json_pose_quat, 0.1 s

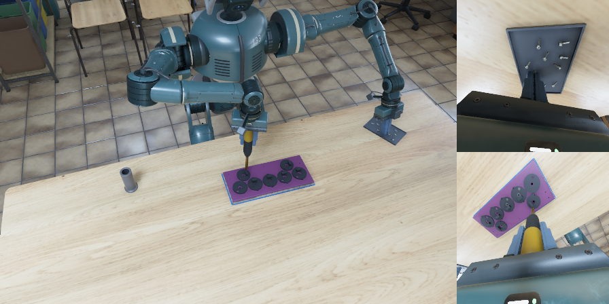R 378 -51 186, 0 1 -100, -42 -91 -1, 30. L 356 570 17, 28 5 -96, -17 98 0, 2. Base. Camera 1074 -352 1031, -61 20 -77, 31 95 1
{"right": {"position": [0.378, -0.051, 0.186], "rotation": [0.004, -0.977, 0.214, 0.002], "gripper": 0.030}, "left": {"position": [0.356, 0.570, 0.017], "rotation": [0.145, -0.086, 0.986, 0.011], "gripper": 0.002}, "base": [0.000, 0.000, 0.000]}

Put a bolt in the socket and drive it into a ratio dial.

{"right": {"position": [0.378, -0.052, 0.183], "rotation": [0.002, -0.977, 0.214, 0.002], "gripper": 0.000}, "left": {"position": [0.355, 0.568, 0.023], "rotation": [0.143, -0.091, 0.985, 0.007], "gripper": 0.000}}
